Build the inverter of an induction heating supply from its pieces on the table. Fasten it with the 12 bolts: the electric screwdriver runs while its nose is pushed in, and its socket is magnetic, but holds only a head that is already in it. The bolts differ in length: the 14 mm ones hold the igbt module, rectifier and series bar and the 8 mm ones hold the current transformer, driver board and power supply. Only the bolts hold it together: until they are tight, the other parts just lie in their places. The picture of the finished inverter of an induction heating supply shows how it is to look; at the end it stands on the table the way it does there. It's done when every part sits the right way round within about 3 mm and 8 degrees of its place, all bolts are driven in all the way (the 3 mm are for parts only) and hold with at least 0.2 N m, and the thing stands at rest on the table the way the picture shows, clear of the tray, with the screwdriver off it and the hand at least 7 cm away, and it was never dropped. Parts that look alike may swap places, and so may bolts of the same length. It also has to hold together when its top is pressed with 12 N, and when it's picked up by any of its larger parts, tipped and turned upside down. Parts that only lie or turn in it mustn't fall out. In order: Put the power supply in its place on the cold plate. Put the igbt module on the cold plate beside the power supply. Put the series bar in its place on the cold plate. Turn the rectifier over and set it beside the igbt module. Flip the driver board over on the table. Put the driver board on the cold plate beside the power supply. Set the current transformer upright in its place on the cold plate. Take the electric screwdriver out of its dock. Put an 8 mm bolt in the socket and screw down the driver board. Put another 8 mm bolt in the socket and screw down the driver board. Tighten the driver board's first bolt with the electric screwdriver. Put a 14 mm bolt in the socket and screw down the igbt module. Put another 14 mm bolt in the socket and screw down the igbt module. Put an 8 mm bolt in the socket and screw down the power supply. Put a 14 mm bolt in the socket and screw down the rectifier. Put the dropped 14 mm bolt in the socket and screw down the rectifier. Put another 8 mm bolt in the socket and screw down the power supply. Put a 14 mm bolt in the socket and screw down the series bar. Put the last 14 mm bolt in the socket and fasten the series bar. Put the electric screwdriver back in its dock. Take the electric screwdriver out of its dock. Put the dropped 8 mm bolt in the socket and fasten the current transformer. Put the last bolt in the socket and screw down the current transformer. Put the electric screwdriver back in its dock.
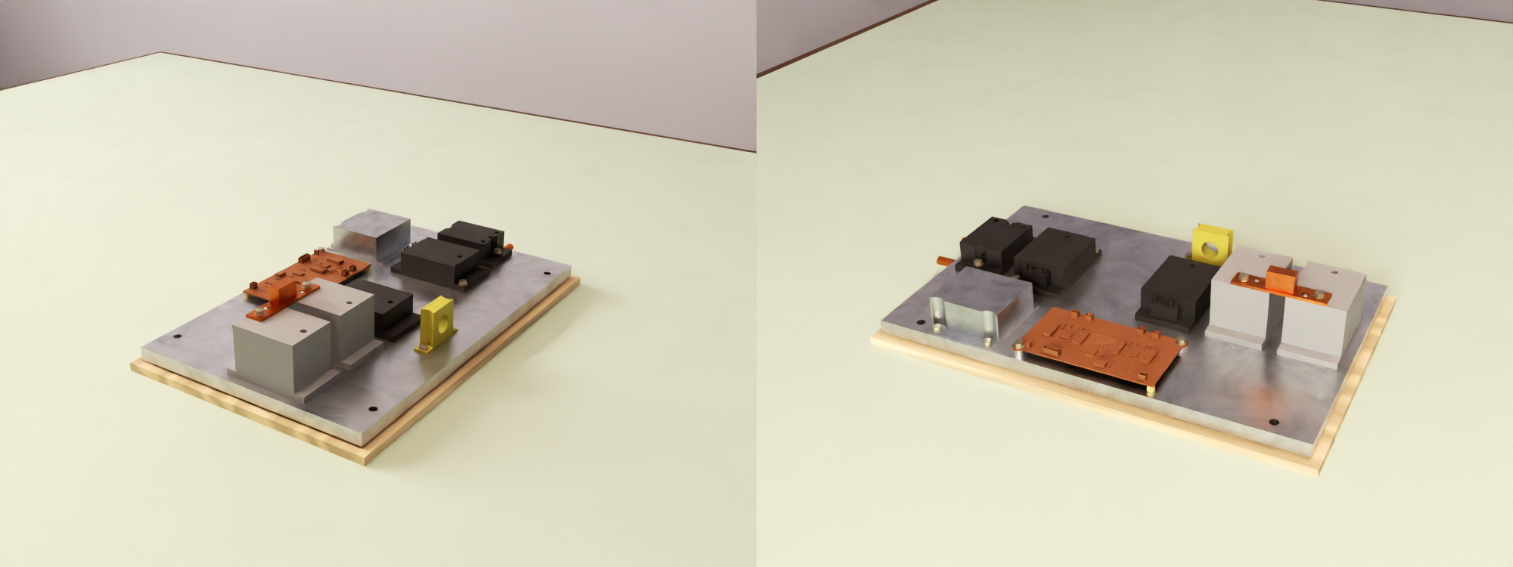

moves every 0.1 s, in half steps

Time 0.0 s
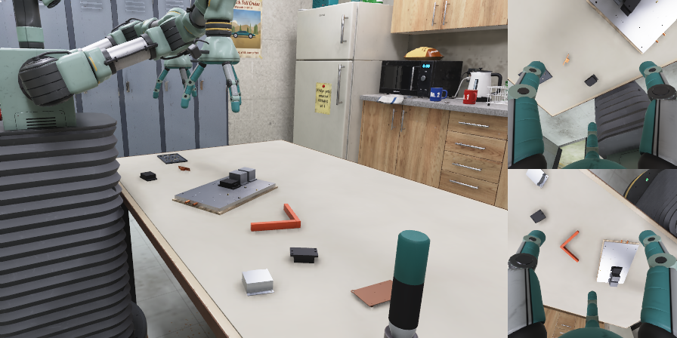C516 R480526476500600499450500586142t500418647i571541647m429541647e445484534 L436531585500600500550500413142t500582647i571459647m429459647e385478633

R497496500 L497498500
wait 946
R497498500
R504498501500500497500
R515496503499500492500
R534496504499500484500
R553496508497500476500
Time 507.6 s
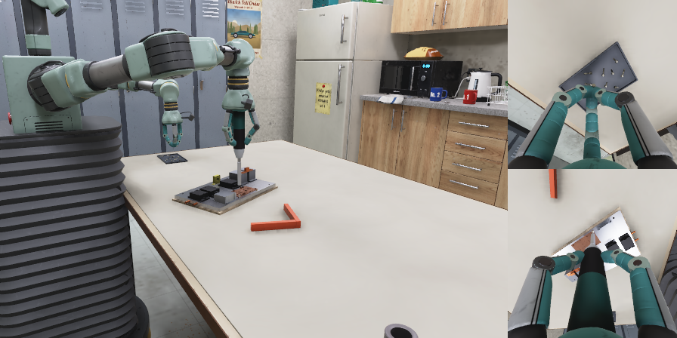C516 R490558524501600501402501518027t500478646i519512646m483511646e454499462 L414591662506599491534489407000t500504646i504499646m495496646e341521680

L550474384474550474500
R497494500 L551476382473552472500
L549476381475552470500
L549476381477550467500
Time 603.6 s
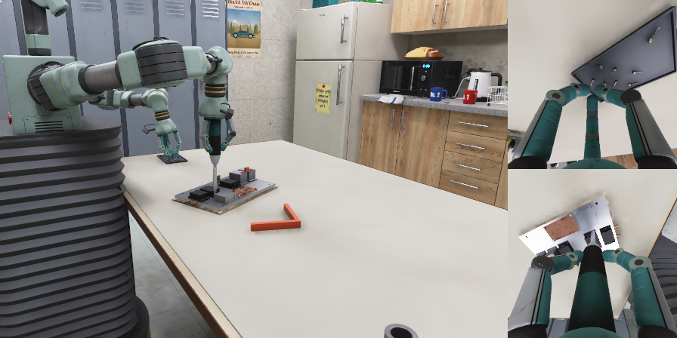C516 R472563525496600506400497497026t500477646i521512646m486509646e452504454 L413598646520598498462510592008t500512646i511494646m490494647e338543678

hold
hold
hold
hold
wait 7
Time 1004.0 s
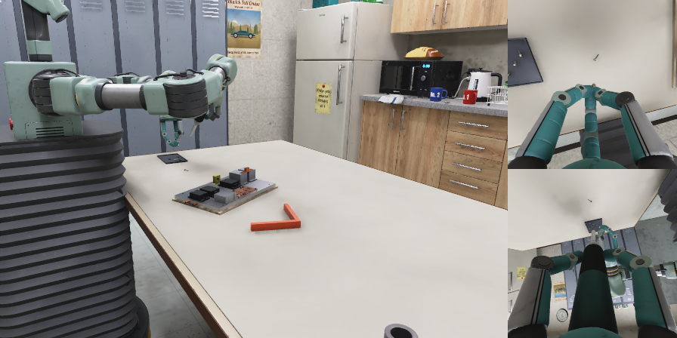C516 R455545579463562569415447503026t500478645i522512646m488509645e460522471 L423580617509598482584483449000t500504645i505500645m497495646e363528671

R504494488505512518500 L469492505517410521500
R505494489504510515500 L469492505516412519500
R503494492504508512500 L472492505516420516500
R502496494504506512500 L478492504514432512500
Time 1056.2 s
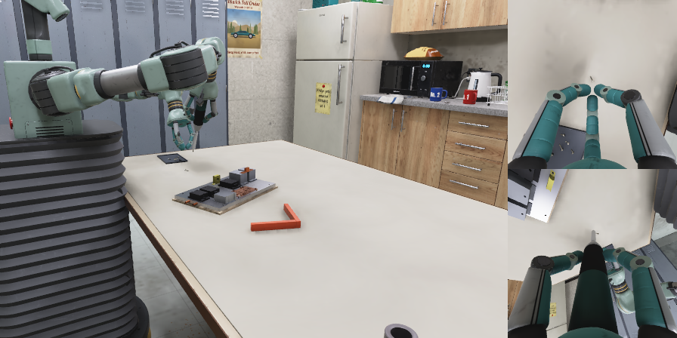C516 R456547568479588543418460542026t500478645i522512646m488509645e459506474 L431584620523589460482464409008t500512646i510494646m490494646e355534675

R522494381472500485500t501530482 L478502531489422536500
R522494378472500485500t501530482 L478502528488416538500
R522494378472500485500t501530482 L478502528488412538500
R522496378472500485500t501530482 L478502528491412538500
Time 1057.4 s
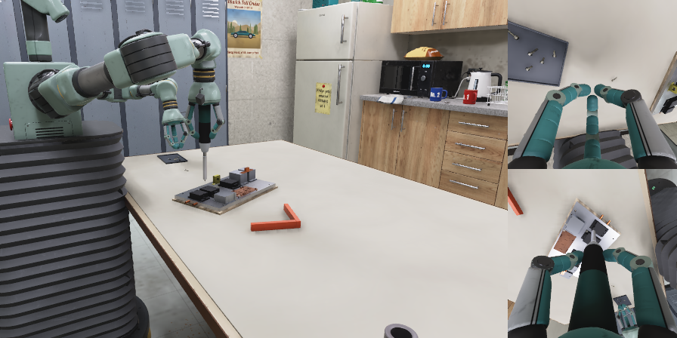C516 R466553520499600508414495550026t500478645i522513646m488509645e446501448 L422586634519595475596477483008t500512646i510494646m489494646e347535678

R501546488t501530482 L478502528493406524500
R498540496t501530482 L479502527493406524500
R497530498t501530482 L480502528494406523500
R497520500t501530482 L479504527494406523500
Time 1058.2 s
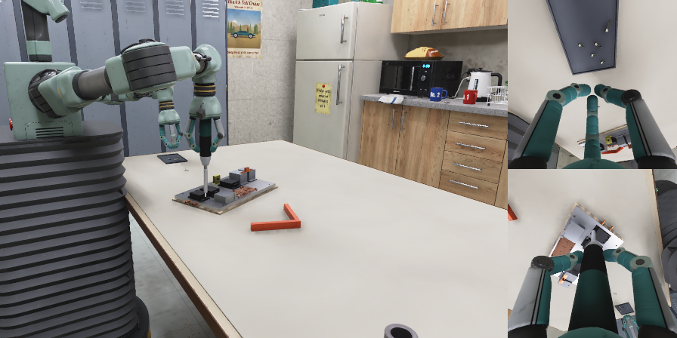C516 R466562519499600506414496550026t500478645i522513646m488510645e447505447 L416588643515598487560501580008t500512646i510494646m489494646e343538679

Rt501530482 L480504528497404515500
Rt501530482 L478504528498404513500
Rt501530482 L479502527496404512500
Rt501530482 L478502528498404510500
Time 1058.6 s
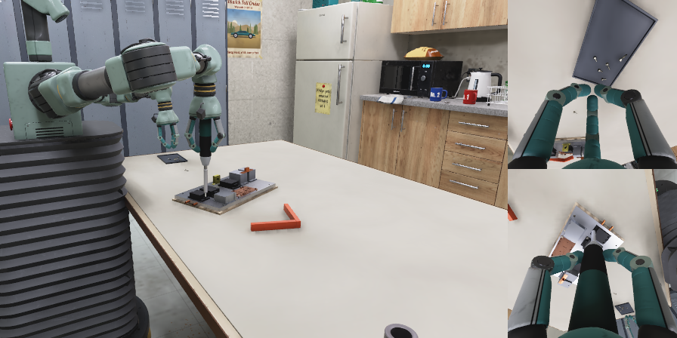C516 R466562519499600506414496550026t500478645i522513646m488510645e447505447 L413589648513599493511506599008t500512646i510494646m489494646e341539679

Rt501530482 L479506527499408509500
Rt501530482 L482510526500412507500
Rt501530482 L485518521499424504500
Rt501530482 L489524516500438503500
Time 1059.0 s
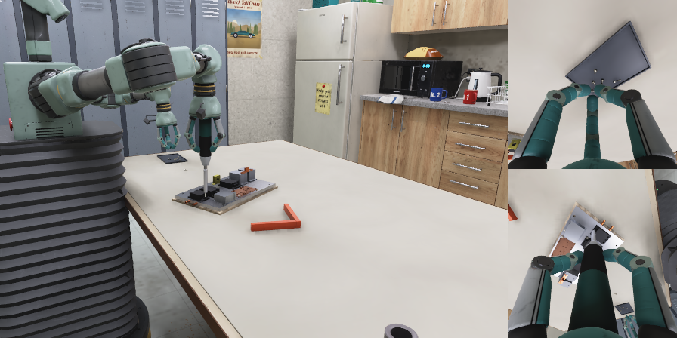C516 R466562519499600506414496550026t500478645i522513646m488510645e447505447 L410591652511599498465506593008t500512646i510494646m489494646e339542679

Rt501530482 L492530511500456503500
Rt501530482 L495532507500472503500
Rt501530482 L498528503500484500500
Rt501530482 L499522502
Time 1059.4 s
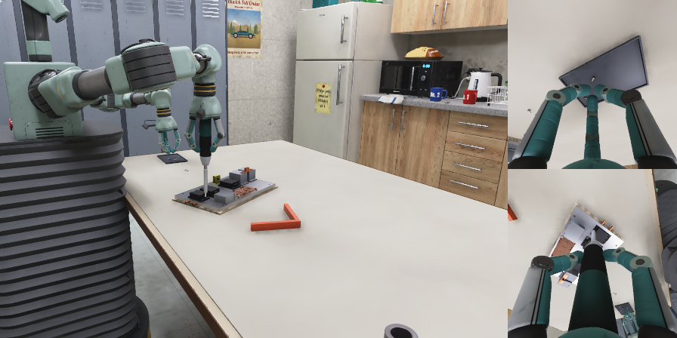C516 R466562519499600506414496550026t500478645i522513646m488510645e447505447 L410596653511599500450505586008t500512646i510494646m489494646e338545678

Rt501530482 L499514502
R497494500t501530482
Rt501530482 L497500500500500500500
Rt501530482
Rt501530482
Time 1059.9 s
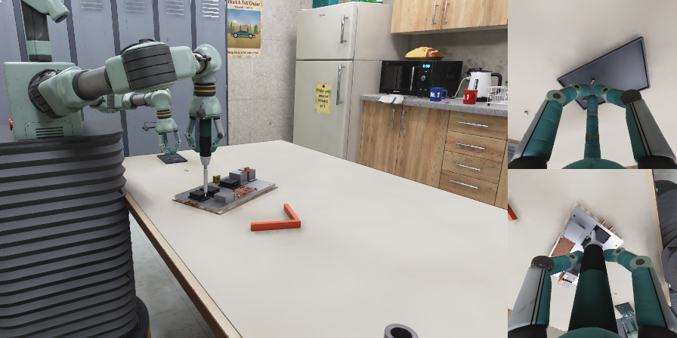C516 R466562519499600506414496550026t500478645i522513646m488510645e447505447 L410598654511599500449505586008t500512646i510494646m489494646e338547678

Rt501530482 L498498499
Rt501530482
Rt501530482
Rt501530482
Rt501530482
Rt501530482
Rt501530482
Rt501530482
Rt501530482m529481475
Rt501530482
Rt501530482
Rt501530482
Rt501530482
Rt501530482
Rt501530482
Rt501530482
Rt501530482
Rt501530482
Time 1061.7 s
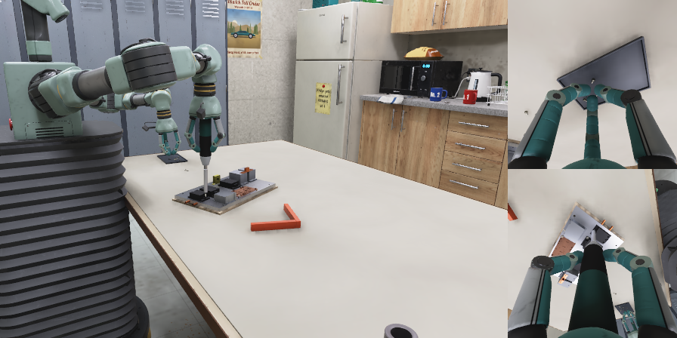C516 R466562519499600506414496550026t500478645i522513646m488509645e447505447 L410598653511599500449505586008t500512646i510494646m489494646e338547678

Rt501530482
Rt501530482
Rt501530482
Rt501530482
Rt501530482
Rt501530482
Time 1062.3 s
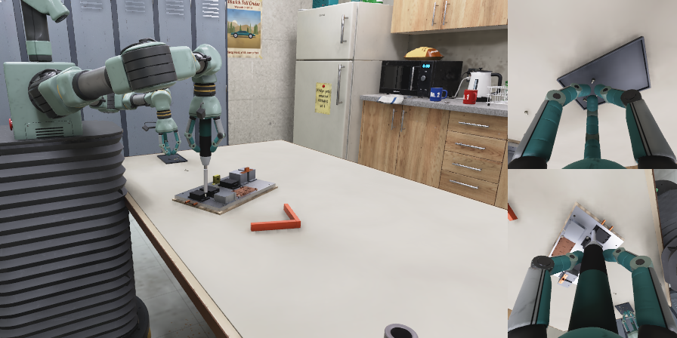C516 R466562519499600506414496550026t500478645i522513646m488509645e447505447 L410598653511599500449505586008t500512646i510494646m489494646e338547678

Rt501530482
Rt501530482
Rt501530482
Rt501530482
Rt501530482
Rt501530482
Rt501530482
Rt501530482
Rt501530482
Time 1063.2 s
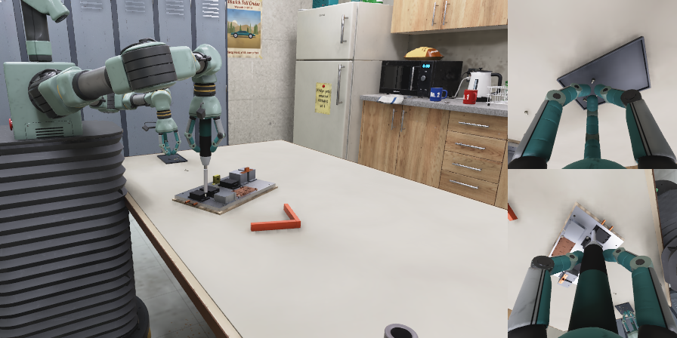C516 R466562519499600506414496550026t500478645i522513646m488509645e447505447 L410598653511599500449505586008t500512646i510494646m489494646e338547678

Rt501530482
Rt501530482
Rt501530482
Rt501530482
Rt501530482
Rt501530482
Rt501530482
Rt501530482
Rt501530482
R497496500t501530482
Rt501530482 L502496494500502500500
R494498501t501530482 L509496484
R493500503t501530482 L517492468500506503500
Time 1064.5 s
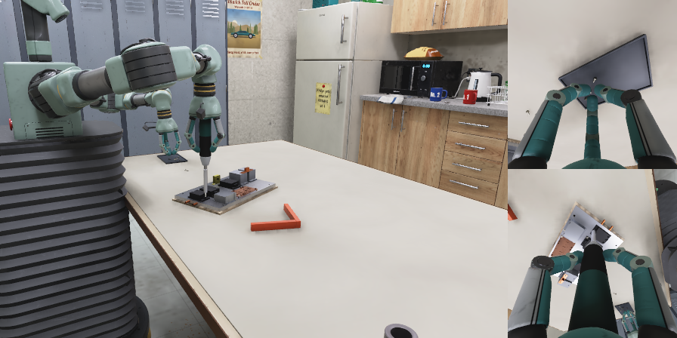C516 R466562519499600506414496551026t500478645i522513646m488509645e447505447 L411598652511599500450505586008t500512646i510494646m489494646e339547678

R493500503t501530482 L527490455502510504500
R495500504t501530482 L538486436501514506500
R496500502t501530482 L548484421501516506500
R497502500t501530482 L555482407501520506500
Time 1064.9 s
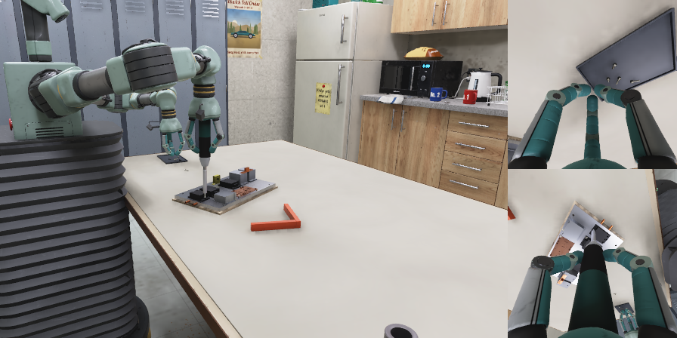C516 R466563520499600506414496550026t500478645i522513646m488509645e447506448 L417596642508600500456503590008t500512646i510494646m489494646e348546675

Rt501530482 L560482400503520507500
R496500499t501530482 L564480396503522507500
R496500499t501530482 L564480396501522508500
Rt501530482 L560486400500520507500
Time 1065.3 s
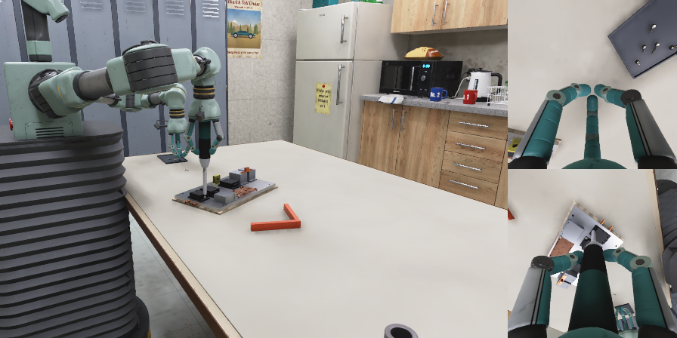C516 R465564519499600506414496550026t500478645i522513646m488509645e447506448 L426594628504600501466501594008t500512646i510494646m489494646e366544667

Rt501530482 L553492410500518507500
Rt501530482 L544502426499516504500
Rt501530482 L534512441500514503500
Rt501530482 L522520459
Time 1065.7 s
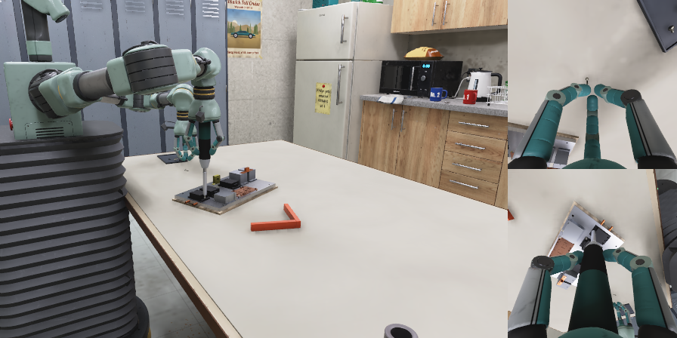C516 R466564519499600506414496551026t500478645i522513646m488509645e447506447 L434594615500600500475500597008t500512646i510494646m489494646e378543658

Rt501530482 L514524473500506500500
Rt501530482 L505522486
Rt501530482 L502518494
Rt501530482 L498512499
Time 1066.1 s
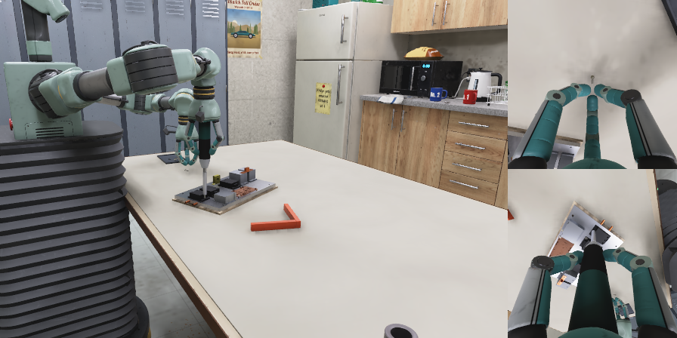C516 R465564519499600506414496550026t500478645i522513646m488509645e447506448 L436598612500600500477500597008t500512646i510494646m489494646e381545655

Rt501530482
Rt501530482
Rt501530482
Rt501530482
Rt501530482
Rt501530482
Rt501530482
Rt501530482
Rt501530482
Rt501530482
Rt501530482
Rt501530482
Rt501530482
Rt501530482
Rt501530482
Rt501530482
Rt501530482
Rt501530482
Rt501530482
Rt501530482m529481476
Rt501530482
Rt501530482
Rt501530482
Rt501530482
Rt501530482
Rt501530482
Rt501530482
Rt501530482
Rt501530482
Rt501530482
Rt501530482
Rt501530482
Rt501530482
Rt501530482
Rt501530482
Rt501530482
Rt501530482
Rt501530482
Rt501530482
Rt501530482
Rt501530482
Rt501530482
Rt501530482
Rt501530482 L497498500500498500500
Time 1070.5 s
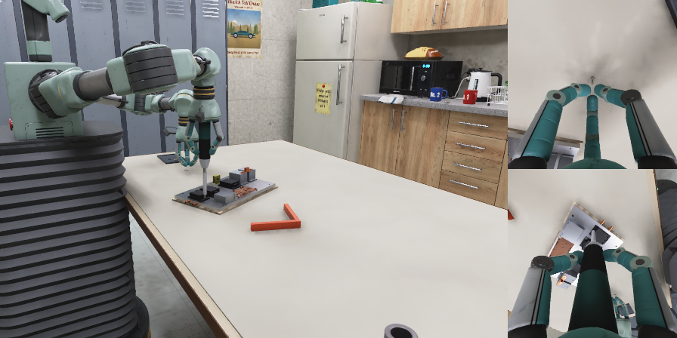C516 R465564519499600506414496550026t500478645i522513646m488509645e447506447 L436599612500600500477500597008t500512646i510494646m489494646e381546655

R499496502t501530482 L499504502500494500500
R499498502t501530482 L499510502500490500500
R499500502t501530482 L499518502500488500500e500510497
R497500500t501530482 L499522502500490500500
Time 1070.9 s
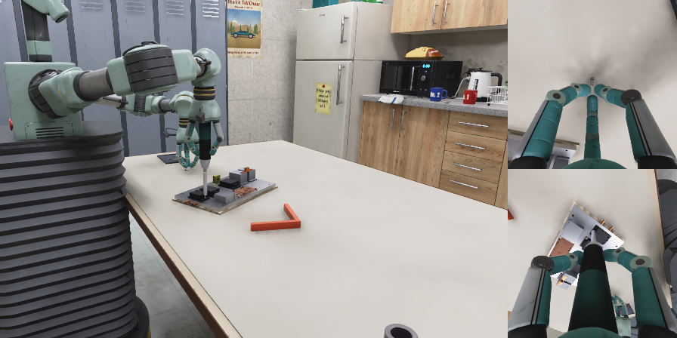C516 R466565520499600506414496550026t500478645i522513646m488509645e447506448 L436601612500600500472500596008t500512646i510494646m489494646e381547655

R497500500t501530482 L497522500
Rt501530482 L497518500
R494498501t501530482 L497512500
R494500501t501530482
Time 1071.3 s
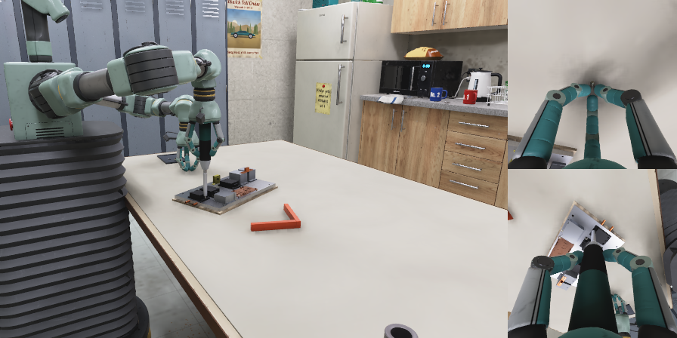C516 R466565520499600506414496550026t500478645i522513646m488509645e447507448 L436604612500600501471499596008t500512646i510494646m489494646e380548654

Rt501530482 L497502500
R497500500t501530482
Rt501530482
Rt501529482
Rt501530482i463477471
Rt501530482
Rt501529482 Li501499500
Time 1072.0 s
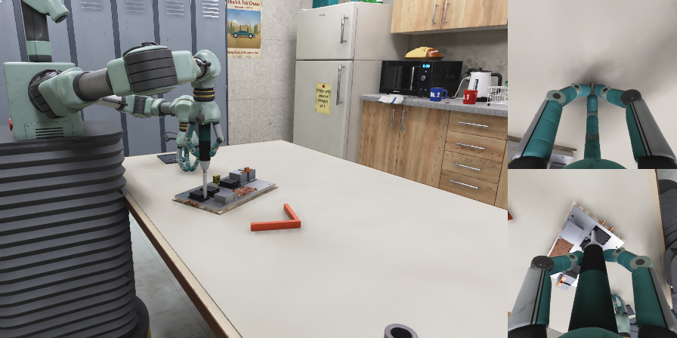C516 R466566519499600506414496550026t500478645i522513646m488509645e448507448 L436604612500600501471499596008t500512646i510494646m490494646e380548654

Rt501529482
Rt501530482 Lm500500501
Rt501529482
Rt501529482
Rt501529482
Rt501529482i463476471 Li500501500
Rt501529482
Rt501529482
Rt501529483
Rt501529482
Rt501529482
Rt501529482
Rt501529482 Lm499499500
Rt501529482
Rt501529483
Rt501529483
Rt501529482 Lm499499501
Rt501529482
Rt501529482 Li499500501
Rt501529482
Rt501529482
Rt501529483 Li500499500
Rt501529483 Lt500495500i495502500m504502500
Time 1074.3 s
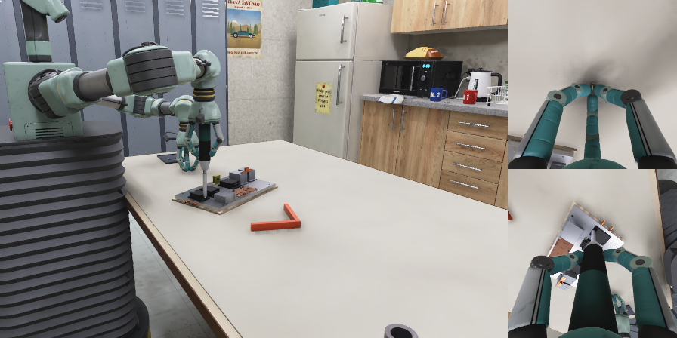C516 R465566519499600506414496550026t500478645i522513646m488509645e448507448 L436604612500600500471500596008t500512646i510495647m489494647e380548654

R497500500t501529483 Lm505502500
R497502500t501529482 Lt500495500i495503500m505503500
R497504500t501529482 Lt500496500i496502500m505503500
R497506500t501529483 Lt500495497i493504496m507504496
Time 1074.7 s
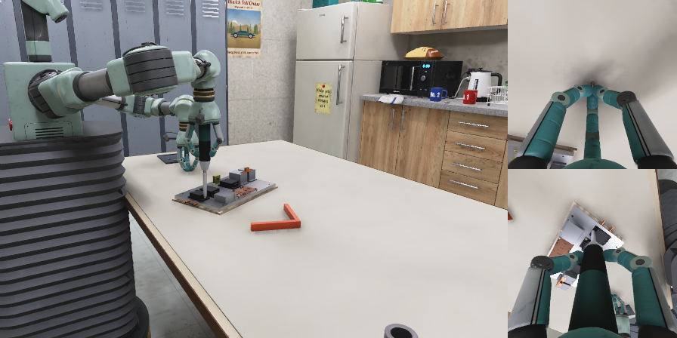C516 R465566519499600506414496550026t500478645i522513646m488509645e448507448 L436604612500600500471500596000t500508647i507496648m493496648e381548654

R497506500t501529483 Lt500487493i483510489m517509489
R497506500t501529482 Lt500479487i474515480m525514480
Rt501529483 Lt500478486i472516477m527515478
Rt501529483 L499498502
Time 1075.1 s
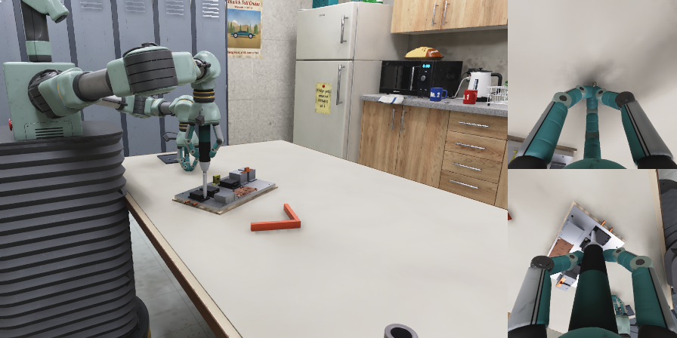C516 R465566519499600506414496550026t500478645i522513646m488509645e448507448 L436604612500600500471500596000t500505646i504498646m494496647e380548654

Rt501529483 L497494500
Rt501529483 L497486500
Rt501529483 L497476500
Rt501529483i463476472 L499470502
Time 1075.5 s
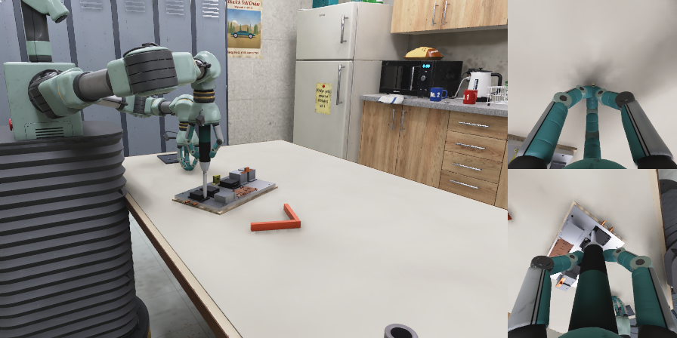C516 R465566520499600506414496550026t500478645i522513646m488509645e448507448 L436603612500600501471499596000t500505646i504499646m494496647e381548654

Rt501529483 L499470502
Rt501529482i463476471m529482475 L497478500
Rt501529483 L497486500
Rt501529483
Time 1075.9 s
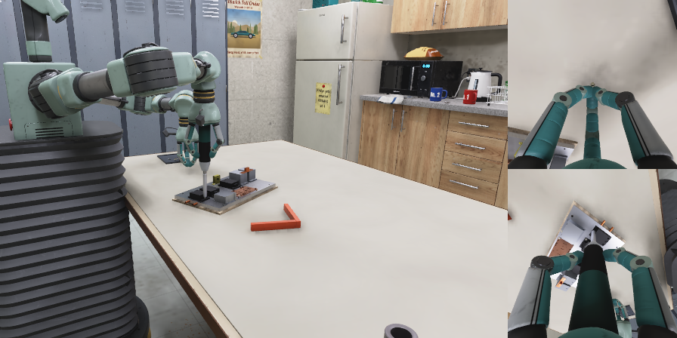C516 R465567519499600506414496550026t500478645i522513646m488510645e448507448 L436599612500600501471499596000t500505646i504499646m494496647e381545655

Rt501529483i464476472m529482476
Rt501529483
Rt501529483
Rt501529483
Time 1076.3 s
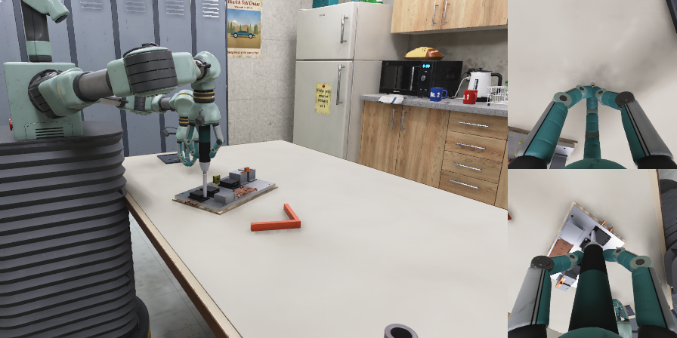C516 R465567520499600506414496550026t500478645i522512646m488510645e448507447 L436599612500600501471499596000t500505646i504499646m494496647e381545655

Rt501529483
Rt501529483m529481476
Rt501529483i463477472
Rt501529483
